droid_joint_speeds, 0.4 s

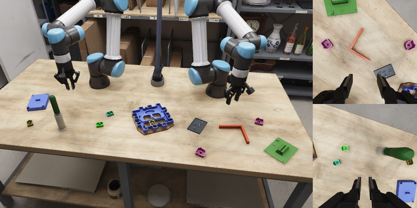R joints -18 -13 117 103 89 -36, 466 -408 244, 1 1 -100, 30 -95 -1, 17. L joints -27 -18 126 107 89 13, 425 451 208, -1 -2 -100, 65 -76 1, 54. Camera 1449 198 917, -79 -11 -60, -14 99 0

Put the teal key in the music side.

[-0.46, 0.17, 0.11, 0.28, -0.01, -0.74, 0.80, -0.61, -0.01, 0.26, 0.25, -0.01, -0.01, 0.36]
